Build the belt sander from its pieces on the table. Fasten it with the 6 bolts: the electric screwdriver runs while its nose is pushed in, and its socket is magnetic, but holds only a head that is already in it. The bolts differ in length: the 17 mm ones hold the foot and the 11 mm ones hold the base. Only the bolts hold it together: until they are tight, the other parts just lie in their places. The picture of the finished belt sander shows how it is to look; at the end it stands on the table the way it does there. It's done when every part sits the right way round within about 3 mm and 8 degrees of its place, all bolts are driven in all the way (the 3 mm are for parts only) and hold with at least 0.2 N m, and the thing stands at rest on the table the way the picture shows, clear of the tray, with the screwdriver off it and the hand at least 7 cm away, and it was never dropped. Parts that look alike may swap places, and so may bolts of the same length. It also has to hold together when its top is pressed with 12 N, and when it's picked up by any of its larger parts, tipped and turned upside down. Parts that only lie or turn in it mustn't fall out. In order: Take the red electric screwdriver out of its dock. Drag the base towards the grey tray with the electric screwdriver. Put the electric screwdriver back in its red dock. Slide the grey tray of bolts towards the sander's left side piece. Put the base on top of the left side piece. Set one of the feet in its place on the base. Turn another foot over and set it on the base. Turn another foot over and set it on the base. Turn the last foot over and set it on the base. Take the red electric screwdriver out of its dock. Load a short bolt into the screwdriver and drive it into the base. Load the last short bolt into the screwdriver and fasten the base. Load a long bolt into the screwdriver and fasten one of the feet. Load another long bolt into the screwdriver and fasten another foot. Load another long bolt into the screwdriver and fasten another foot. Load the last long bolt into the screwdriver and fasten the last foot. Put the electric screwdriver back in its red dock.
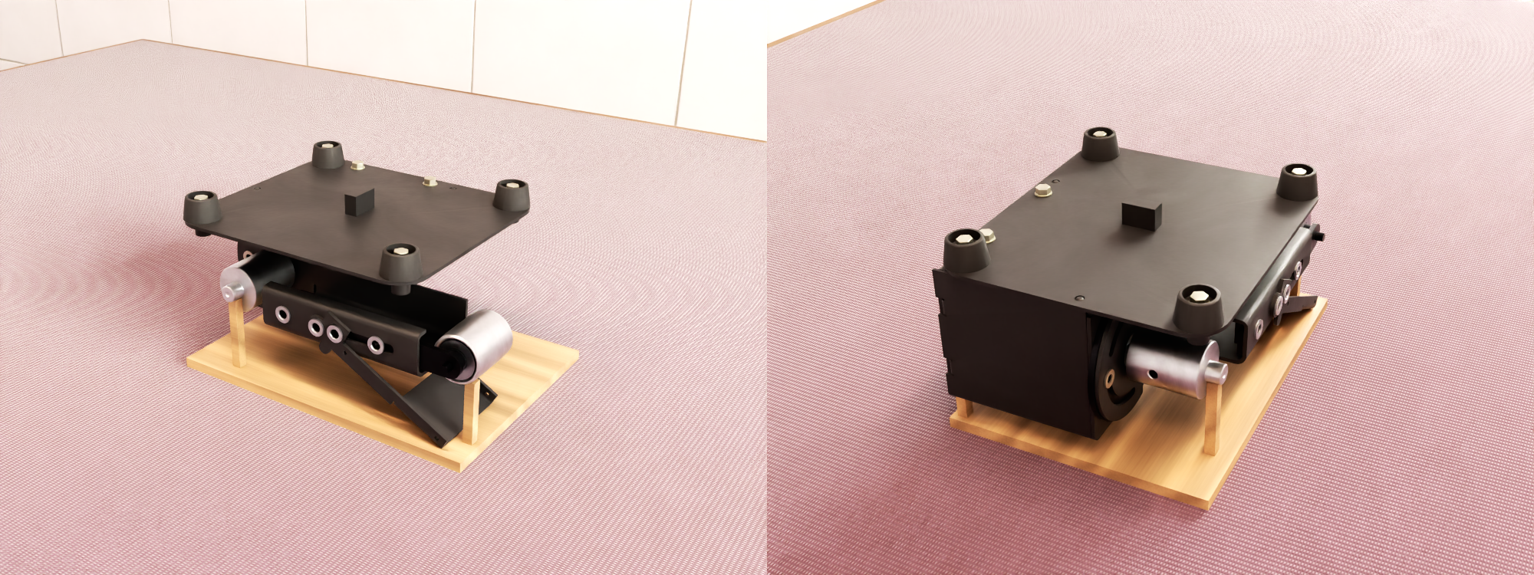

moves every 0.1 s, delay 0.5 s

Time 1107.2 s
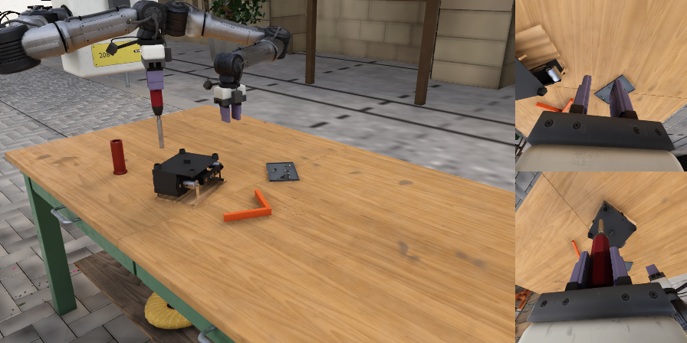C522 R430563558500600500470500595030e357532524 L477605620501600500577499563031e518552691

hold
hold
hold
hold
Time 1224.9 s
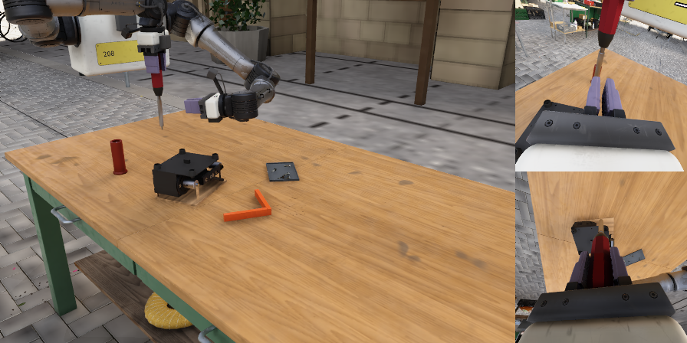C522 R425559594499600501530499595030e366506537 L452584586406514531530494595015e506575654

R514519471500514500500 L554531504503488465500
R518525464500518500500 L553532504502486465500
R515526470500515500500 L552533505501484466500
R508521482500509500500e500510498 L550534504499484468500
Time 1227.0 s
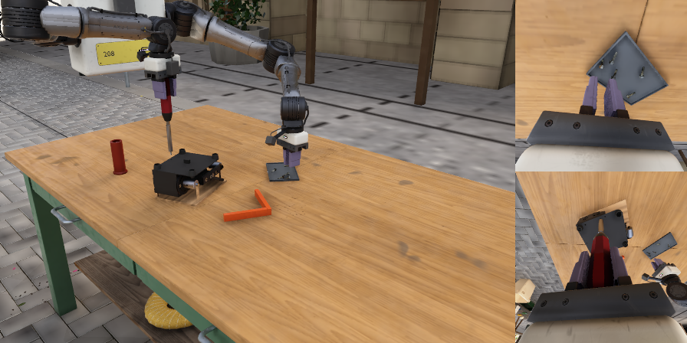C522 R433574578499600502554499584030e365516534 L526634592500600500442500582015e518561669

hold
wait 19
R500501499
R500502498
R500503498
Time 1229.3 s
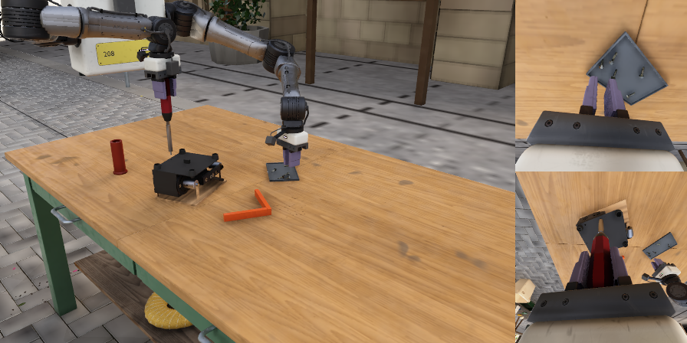C522 R433574578499600502554499584030e365516534 L526634592500600500442500582015e518561669

R500502498
R500502499
hold
R500501500
hold
R501501500
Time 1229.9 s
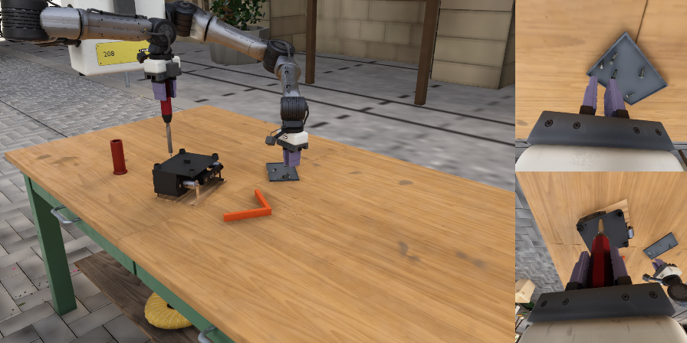C522 R433576578499600502554499584030e365517534 L526634592500600500442500582015e518561669

hold
R500500500
R500500500
hold
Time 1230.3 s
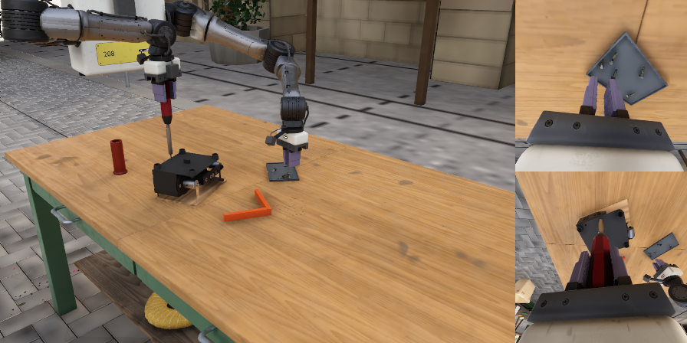C522 R433577578499600502554499584030e365517534 L526634592500600500442500582015e518561669

hold
R500499500
hold
hold
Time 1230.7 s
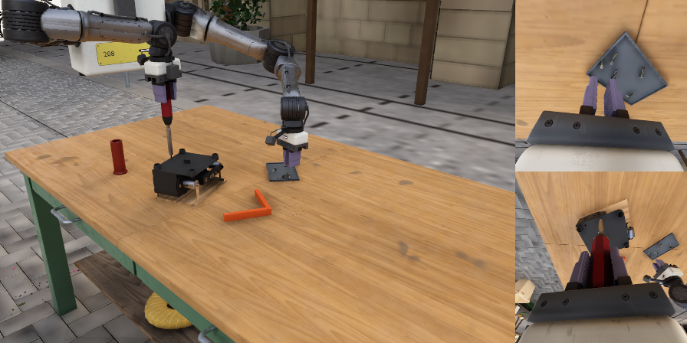C522 R433577578499600502554499584030e365517534 L526634592500600500442500582015e518561669

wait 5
R500500499
hold
R500501500
hold
R500501500
R500501500
R500502500
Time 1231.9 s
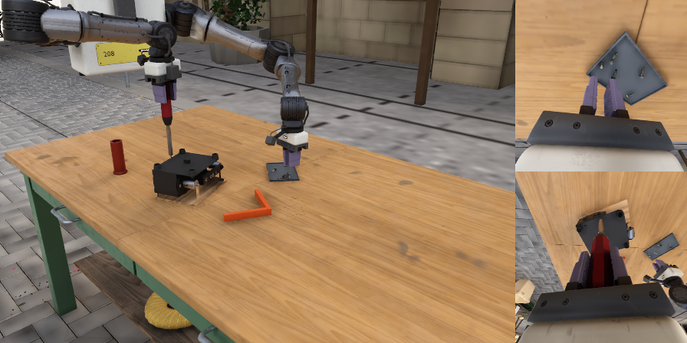C522 R433577578499600502554499584030e365518534 L526634592500600500442500582015e518561669

R500502500
R500501500
R500500500
hold
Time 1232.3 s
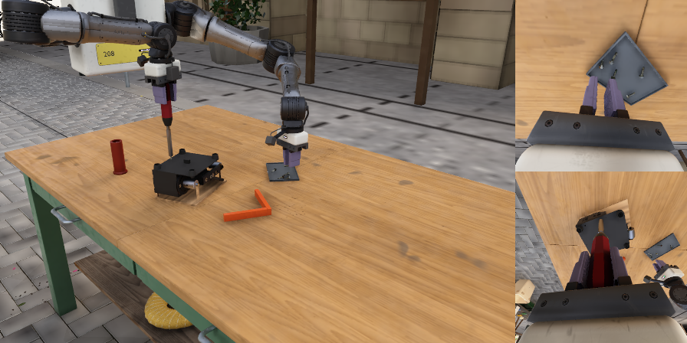C522 R433578578499600502554499584030e365518534 L526634592500600500442500582015e518561669

hold
hold
hold
hold
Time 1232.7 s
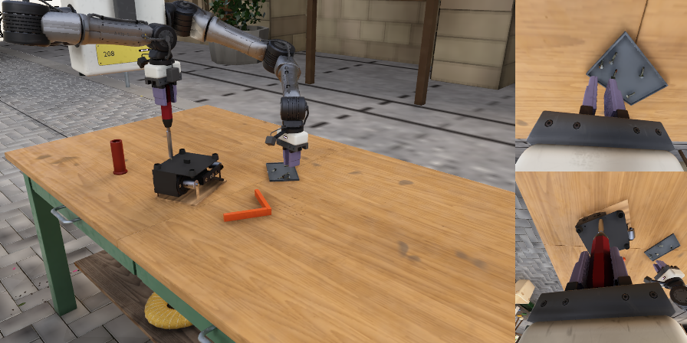C522 R433579578499600502554499584030e365519534 L526634592500600500442500582015e518561669

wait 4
R500500500
hold
R500501500
R500501500
R500502500
R500502500
R500503500
R500504500
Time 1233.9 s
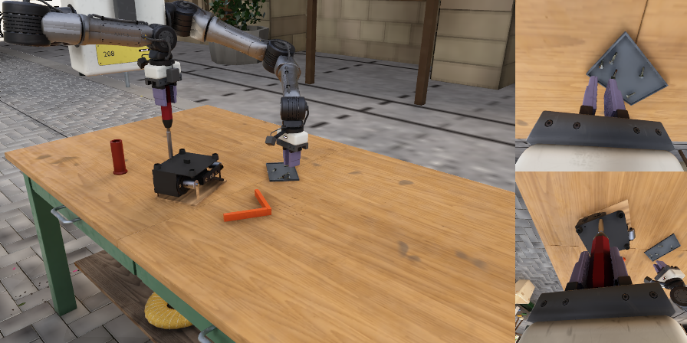C522 R433579578499600502554499584030e365519534 L526634592500600500442500582015e518561669

hold
hold
R499503500 L500500500
hold
R500504500
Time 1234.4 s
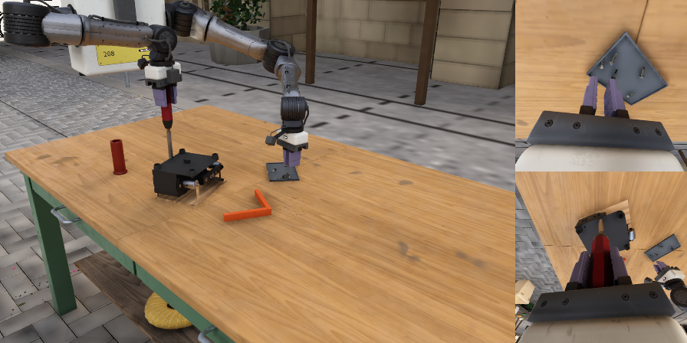C522 R433580578499600502554499584030e365519534 L526634592500600500442500582015e518561669

hold
hold
hold
R499504500
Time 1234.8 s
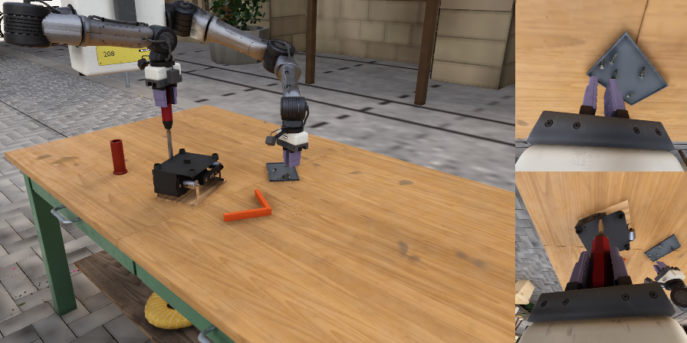C522 R433580578499600502554499584030e365520534 L526634592500600500442500582015e518562669

hold
hold
hold
hold
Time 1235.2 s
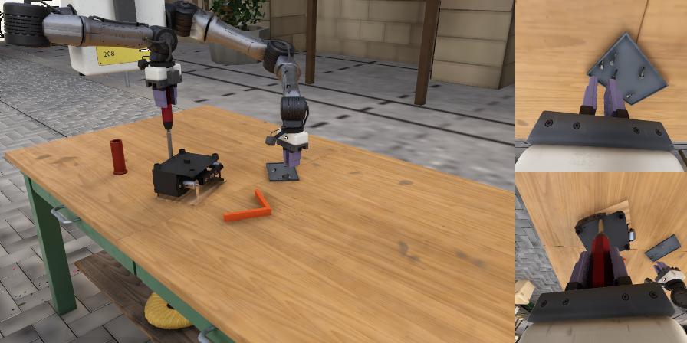C522 R433580578499600502554499584030e365520534 L526634592500600500442500582015e518562669

R499504500
hold
R500504499
hold
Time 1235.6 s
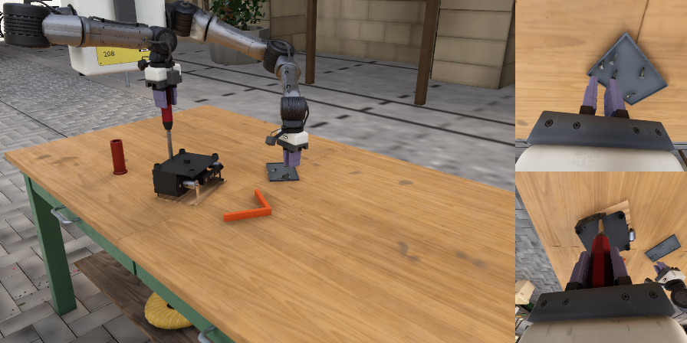C522 R433581578499600502554499584030e365520534 L526634592500600500442500582015e518562669

hold
hold
hold
R500504500
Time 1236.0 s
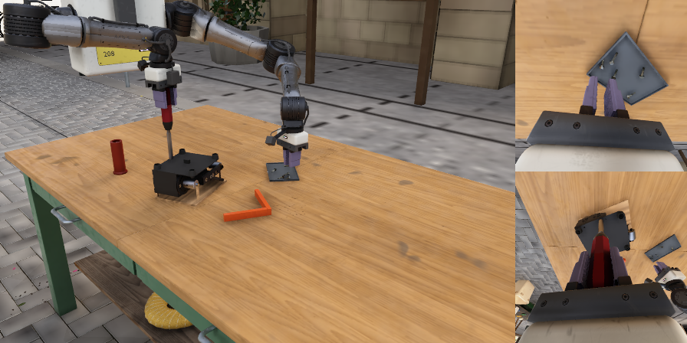C522 R433581578499600502554499584030e365520534 L526634592500600500442500582015e518562669

hold
hold
hold
hold
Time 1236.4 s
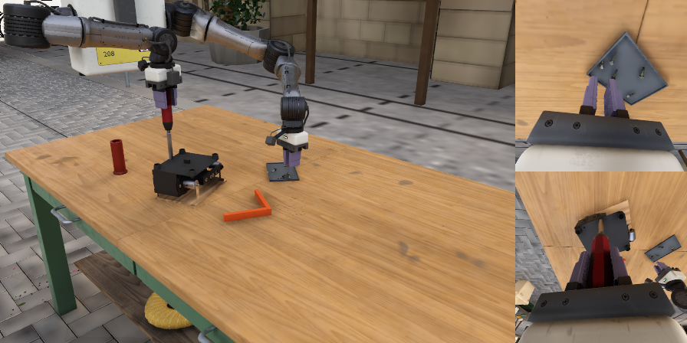C522 R433581578499600502554499584030e365520534 L526634592500600500442500582015e518562669

R500504499
hold
hold
hold
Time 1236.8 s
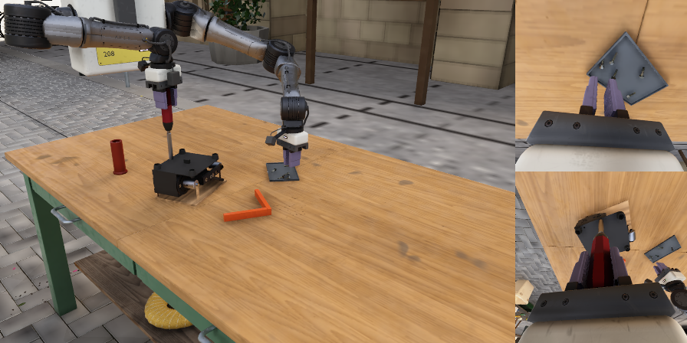C522 R433581578499600502554499584030e365520534 L526634592500600500442500582015e518562669

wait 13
R500503499
R500501499
R500499500
R500497500
R500493500
R500488499
R500483499
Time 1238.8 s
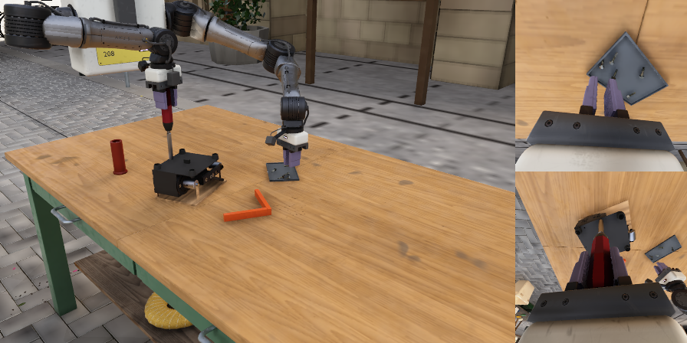C522 R433581578499600502554499584030e365520534 L526634592500600500442500582015e518562669

R500484499
R500488500
hold
hold
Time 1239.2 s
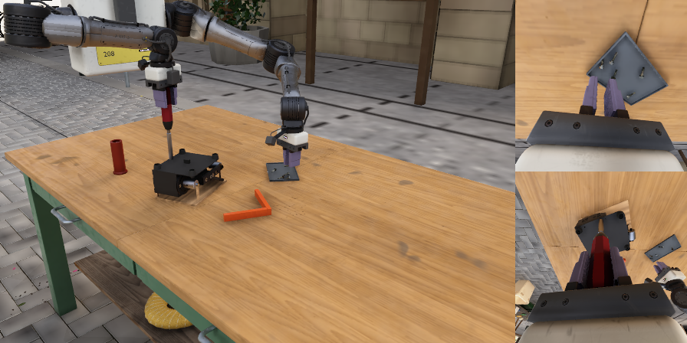C522 R433580578499600502554499584030e365519534 L526634592500600500442500582015e518562669

hold
hold
hold
hold
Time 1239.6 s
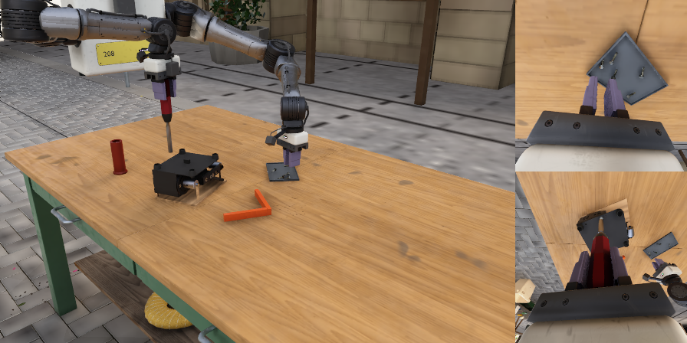C522 R433574578499600502554499584030e364516534 L526634592500600500442500582015e518561669

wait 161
L501503499500502500500
L501506499500505500500
L501510499500510500500
L501513498500514500500
L502514498500513500500
L501512498500509500500
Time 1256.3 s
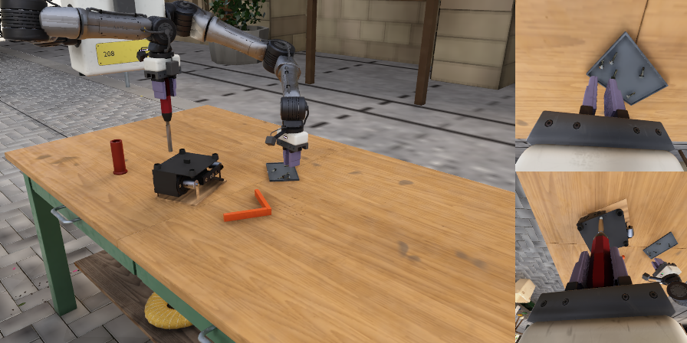C522 R433574578499600502554499584030e364517534 L526634592500600500443500582015e518562669

L501508499500505500500
L500506500
L500503500
L500502500
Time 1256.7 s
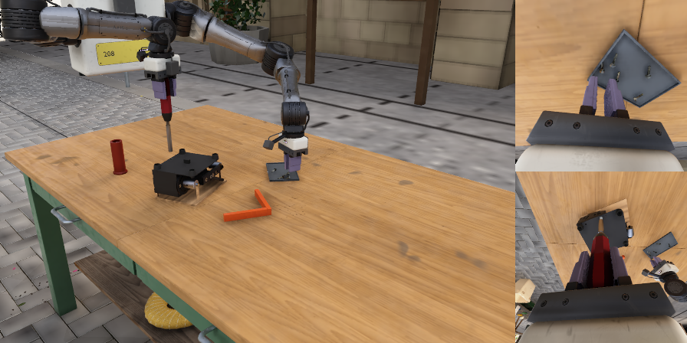C522 R433574578499600502554499584030e364517534 L526639591499600500457499590015e517564667

hold
L501501499
hold
hold
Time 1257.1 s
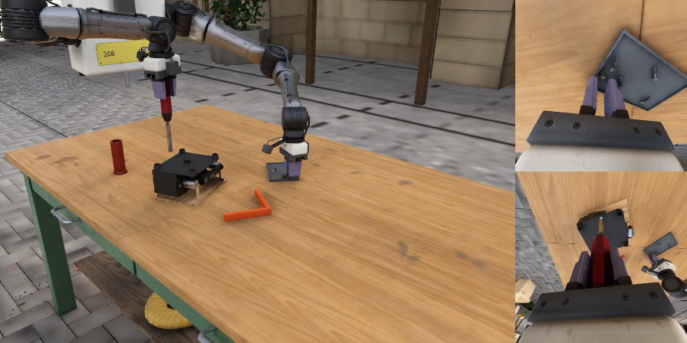C522 R433574578499600502554499584030e364517534 L527642591499600500461499592015e516565666

hold
hold
hold
hold
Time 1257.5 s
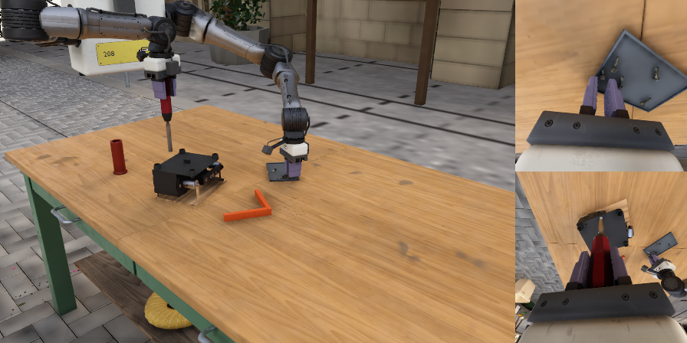C522 R433574578499600502554499584030e364517534 L527643591499600500461499592015e516565666

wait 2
L500500500
L500501500
hold
L500501500
L500501500
L500502500
L500502500
L500502500
L500502500
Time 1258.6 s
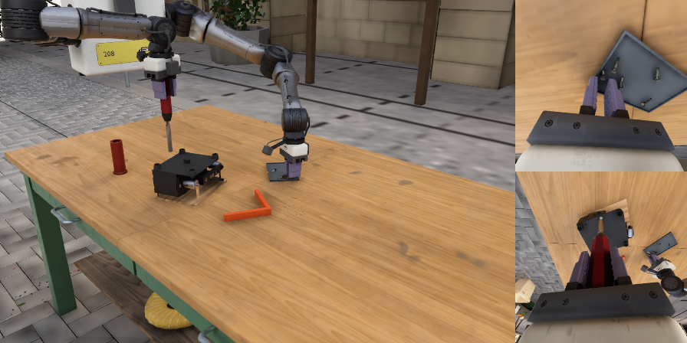C522 R433574578499600502554499584030e364517534 L527643591499600500461499592015e516566666

hold
L500501500
L500501500
hold
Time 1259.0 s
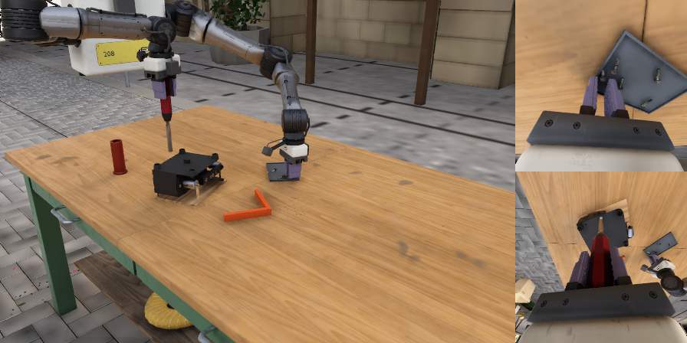C522 R433574578499600502554499584030e364517534 L527644591499600500461499592015e516566666

hold
hold
hold
hold
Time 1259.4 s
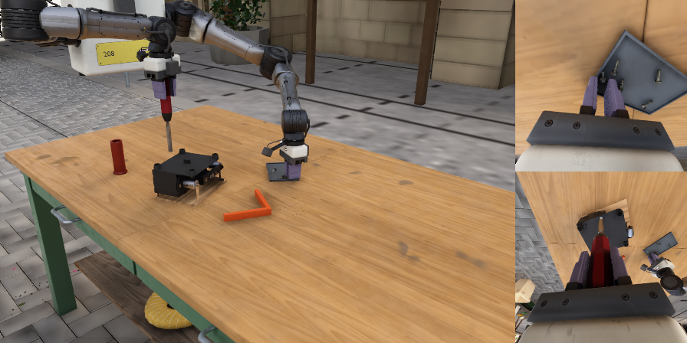C522 R433574578499600502554499584030e364517534 L527644591499600500461499592015e516566666

hold
hold
hold
hold
hold
hold
L500500500500500500485
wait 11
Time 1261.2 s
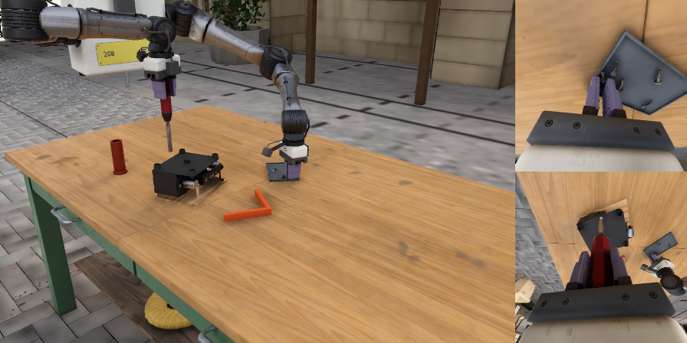C522 R433574578499600502554499584030e364517534 L527644591499600500461499592008e516566666

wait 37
L500499500
L500498500
L500496500
L500493501
L499491503
L497493509
L495496514
L495499519
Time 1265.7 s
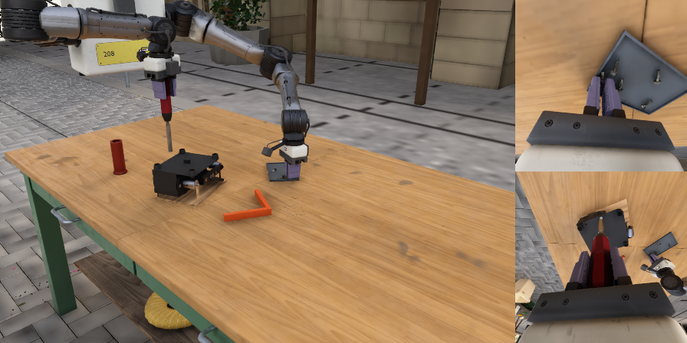C522 R433574578499600502554499584030e364517534 L526644591499600500461499592008e516566666

L494500520
L494500521e505495519
L494501519
L495502515
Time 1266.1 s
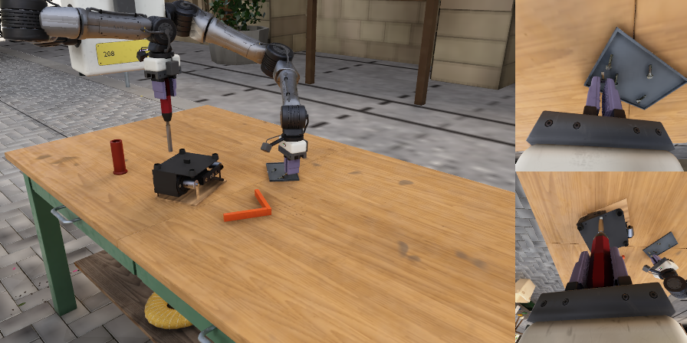C522 R433574578499600502554499584030e364517534 L525641594500600500461500592008e518564670

L497505510
L498506504
L499506501
L500504499
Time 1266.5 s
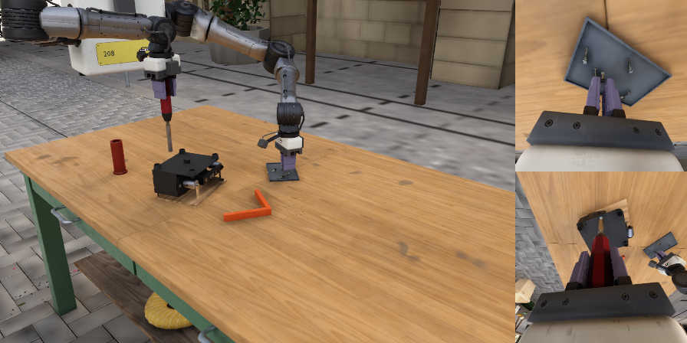C522 R433574578499600502554499584030e364516534 L523641602500600500461500592008e519563678

L501503499
L501502500
hold
L500501501
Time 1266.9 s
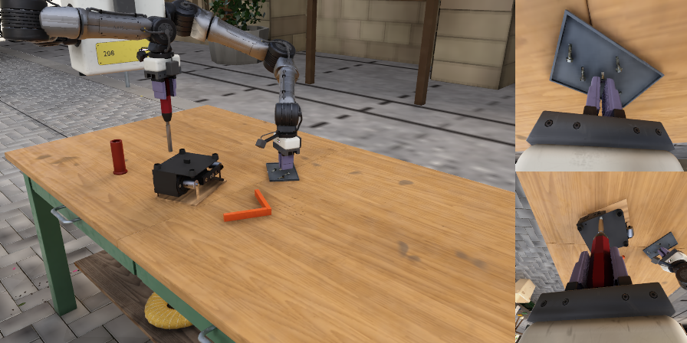C522 R433574578499600502554499584030e364516534 L522643605499600500461499592008e519564680

hold
hold
hold
hold
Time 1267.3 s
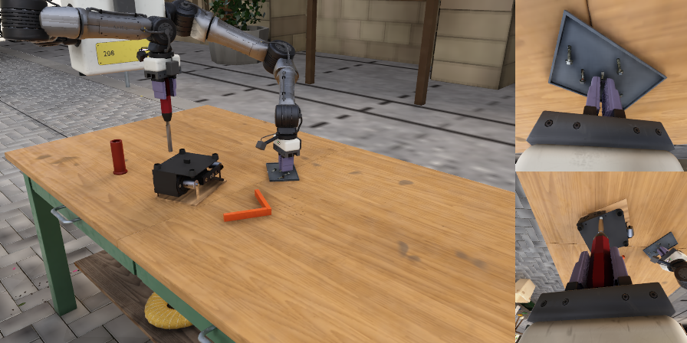C522 R433574578499600502554499584030e364516534 L522644605499600500461499592008e519564680

hold
hold
hold
hold
L501500499500500500514
L501500499500500500506
L500500500
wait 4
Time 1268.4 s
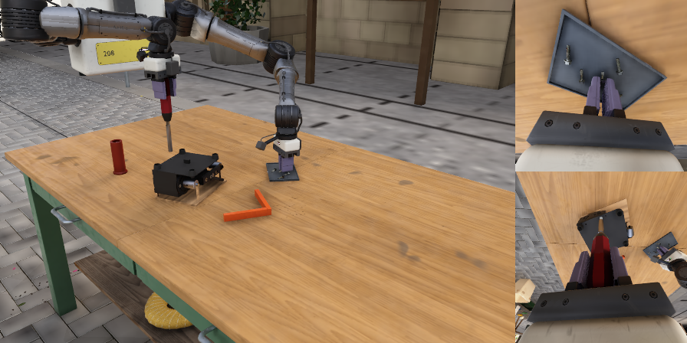C522 R433574578499600502554499584030e364516534 L522644605499600500461499592008e519564680

hold
hold
hold
hold
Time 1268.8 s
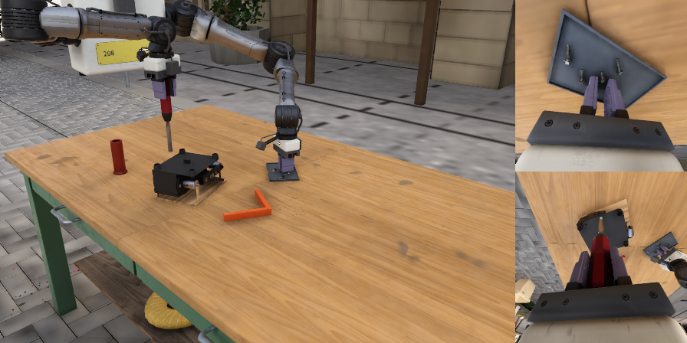C522 R433574578499600502554499584030e364516534 L522644605499600500461499592014e519564680

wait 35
L500499499
L500495500
L500491500500502500497
L500487499500508500507
L499487498499517500500
L498489497499528500500
L498493498499536501500e503492498
L497495498499540501500
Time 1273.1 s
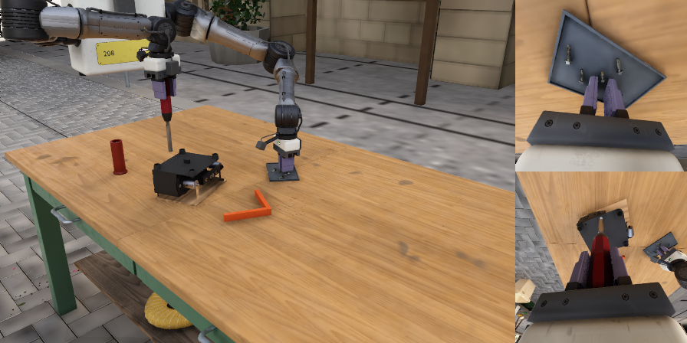C522 R433574578499600502554499584030e364516534 L522643605499600500461500592014e519563680

L497496497499541500500
L496497498499542500500
L495498497499542500500
L496498497499542500500e501494496
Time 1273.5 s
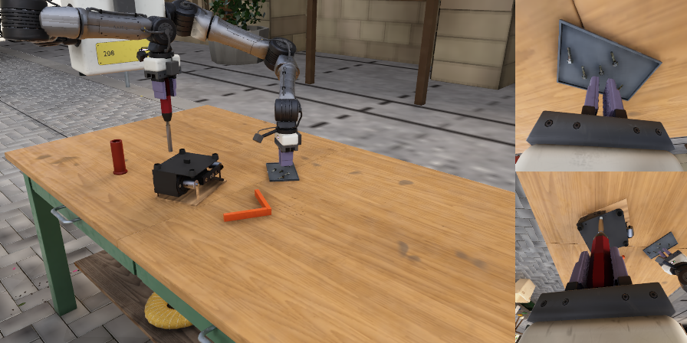C522 R433574578499600502554499584030e364516534 L522639605500600500483500599011e520561681

L496498497499541500500
L496498497499541500500
L496498498499542500500
L496498498498542500500
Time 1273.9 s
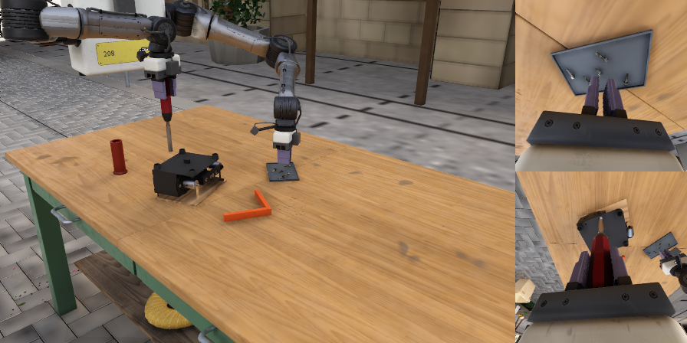C522 R433574578499600502554499584030e364516534 L520637604498600499547502588011e521559680

L497498498498541500500
L497498498498541500500e502494497
L496498498498542500500
L496498497498542500500
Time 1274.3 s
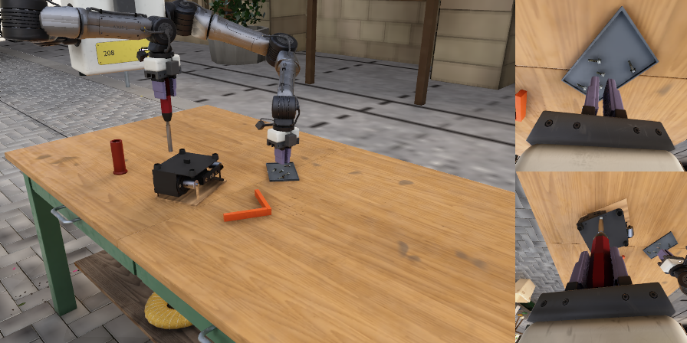C522 R433574578499600502554499584030e364516534 L518636602498600498588503547011e521557678

L496499497498541499500
L496500497497541499500
L496500498497538499500
L497501498498530500500e500496497
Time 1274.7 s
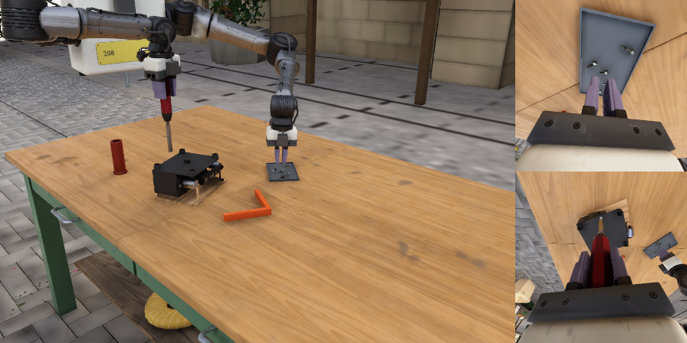C522 R433574578499600502554499584030e364517534 L516635602497600497599503490011e522556677

L498501498499521500500
hold
L500500500500503500500
L500500501
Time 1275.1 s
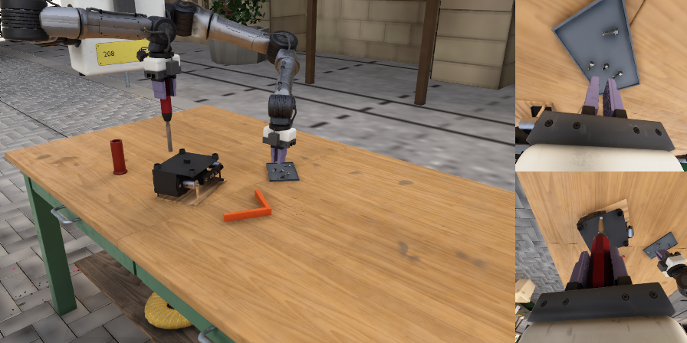C522 R433574578499600501554499584030e364516534 L514635601496600496577501436011e522555677

hold
hold
hold
hold
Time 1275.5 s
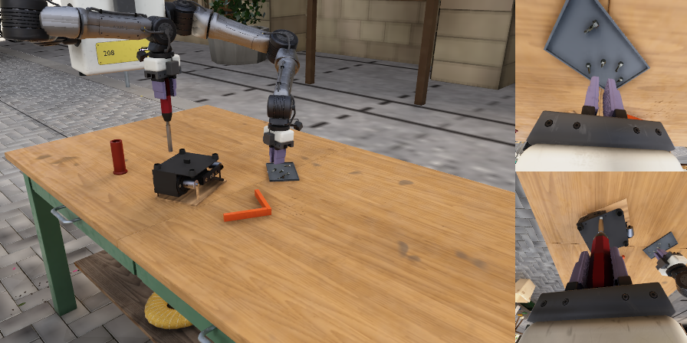C522 R433574578499600502554499584030e364516534 L514635600495600496559500419011e522554675

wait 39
L500503500
L500507500
L500513500
L500517500
L500518500
L500514500
